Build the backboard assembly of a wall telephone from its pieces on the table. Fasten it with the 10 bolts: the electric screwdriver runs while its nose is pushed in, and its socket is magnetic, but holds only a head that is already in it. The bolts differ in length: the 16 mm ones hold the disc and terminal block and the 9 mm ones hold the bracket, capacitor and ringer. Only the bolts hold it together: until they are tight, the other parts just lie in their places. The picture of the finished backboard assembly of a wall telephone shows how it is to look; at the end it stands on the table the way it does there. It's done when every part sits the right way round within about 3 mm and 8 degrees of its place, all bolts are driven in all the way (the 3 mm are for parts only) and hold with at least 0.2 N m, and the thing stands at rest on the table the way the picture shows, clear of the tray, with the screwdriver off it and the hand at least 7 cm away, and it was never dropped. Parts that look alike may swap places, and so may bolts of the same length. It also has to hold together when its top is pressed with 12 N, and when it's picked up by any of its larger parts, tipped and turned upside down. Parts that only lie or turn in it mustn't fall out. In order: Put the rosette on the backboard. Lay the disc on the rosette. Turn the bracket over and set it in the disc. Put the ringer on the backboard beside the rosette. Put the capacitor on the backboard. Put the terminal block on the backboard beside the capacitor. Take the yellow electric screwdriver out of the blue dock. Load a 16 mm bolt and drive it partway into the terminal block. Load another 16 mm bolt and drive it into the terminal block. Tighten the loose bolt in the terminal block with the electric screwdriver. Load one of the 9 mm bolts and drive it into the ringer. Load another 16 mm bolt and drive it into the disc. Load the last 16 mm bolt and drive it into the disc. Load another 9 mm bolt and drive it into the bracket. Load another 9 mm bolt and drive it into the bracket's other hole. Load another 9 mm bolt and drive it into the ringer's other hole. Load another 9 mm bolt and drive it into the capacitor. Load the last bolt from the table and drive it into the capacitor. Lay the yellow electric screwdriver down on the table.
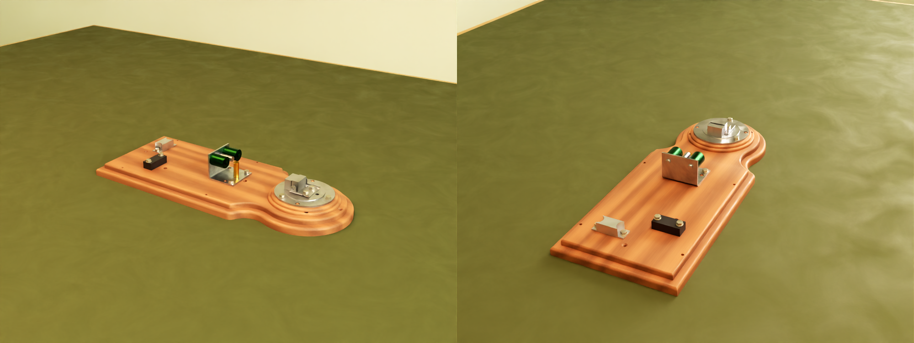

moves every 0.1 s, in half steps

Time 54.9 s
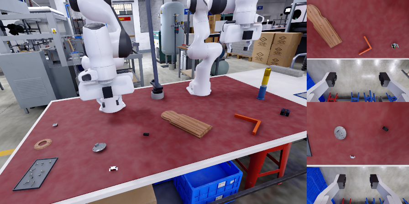C526 R449570391500600500596500528045e419464492 L601533449500600500596500527080e588466568

R399540520
R399538520
R399538520
R401538518
R401536518
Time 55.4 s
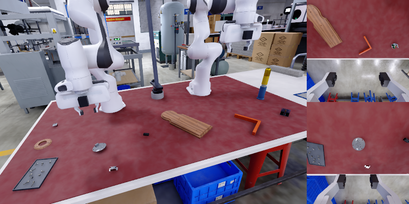C526 R423581396501600500596500528045e415464494 L601533449500600500596500527080e588466568

R401534518500498502500
R401532520
R401534520
R401536520500502500500
R401540520
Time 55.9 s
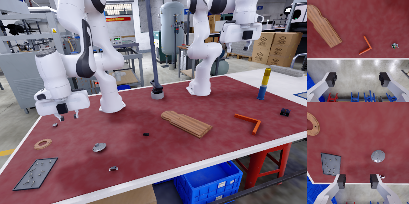C526 R399589400500600500596500529045e412465490 L601533449500600500596500527080e588466568

R405536518
R407534517
R405534516
R403536516500500502500
R401538514
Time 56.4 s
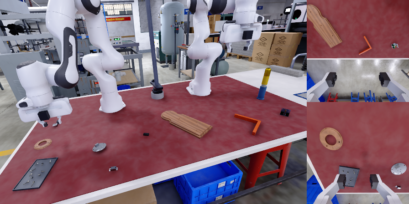C526 R371599405501600500596499529045e409467478 L601533449500600500596500527080e588466568

R403538516
R413536515
R427530512
R446520509
R466512504
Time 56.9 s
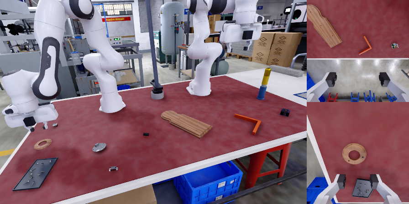C526 R350608409501600500596499529045e405472465 L601533449500600500596500527080e588466568

R484504501
hold
R500500500
hold
hold
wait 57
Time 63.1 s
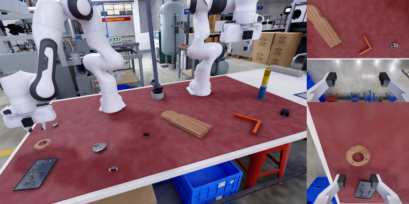C526 R348608409500600500596500528045e404473464 L601533449500600500596500527080e588466568

R500506498500496500500
R502516498500488500500
R504532496500478500461
R504548492500466500500
R506556492500464500500
